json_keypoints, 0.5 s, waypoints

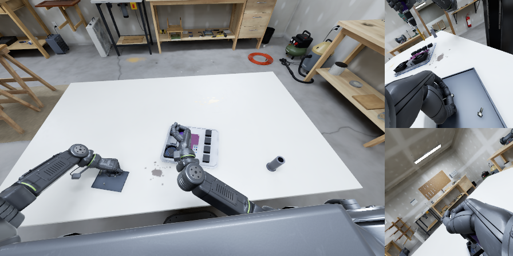R 443 41 1028, 71 70 -8, 70 -71 4, 0, tips 29 55 85, 17 32 56, 5 30 58, -7 25 57, -17 24 55. L 374 348 758, -24 -2 -97, -8 100 0, 0, tips 15 -33 88, 16 -46 90, 5 -36 55, -8 -34 49, -18 -33 45. Base. Head -6 54. Camera 125 -6 1454, 58 -6 -81, -10 -99 0
{"right": {"points": [358.4, -42.6, 1037.3, 436.4, 48.6, 1027.2, 450.5, 34.4, 1028.0], "thumb": [29.5, 54.9, 85.4], "index": [16.9, 32.5, 56.1], "middle": [4.6, 30.4, 58.4], "ring": [-7.3, 24.5, 56.7], "little": [-17.3, 23.7, 55.2]}, "left": {"points": [403.0, 351.1, 874.8, 373.2, 358.3, 758.3, 374.8, 338.4, 758.4], "thumb": [15.4, -32.5, 88.3], "index": [15.8, -46.4, 89.7], "middle": [5.4, -36.3, 55.0], "ring": [-8.3, -33.6, 49.5], "little": [-17.7, -32.9, 44.8]}, "base": [0.0, 0.0, 0.000], "head": [-0.104, 0.942]}

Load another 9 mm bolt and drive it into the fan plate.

{"right": {"points": [358.3, -42.6, 1038.0, 436.3, 48.5, 1027.5, 450.4, 34.4, 1028.3], "thumb": [28.5, 56.3, 84.7], "index": [15.9, 38.4, 47.1], "middle": [4.5, 38.3, 43.4], "ring": [-8.4, 34.5, 43.7], "little": [-18.3, 34.7, 39.2]}, "left": {"points": [402.8, 352.0, 873.7, 372.9, 359.2, 757.3, 374.6, 339.3, 757.4], "thumb": [14.5, -35.2, 88.3], "index": [15.8, -44.4, 89.7], "middle": [5.4, -37.1, 54.0], "ring": [-8.3, -34.5, 48.6], "little": [-17.9, -34.8, 43.8]}, "base": [0.0, -0.1, 0.000], "head": [-0.104, 0.943]}
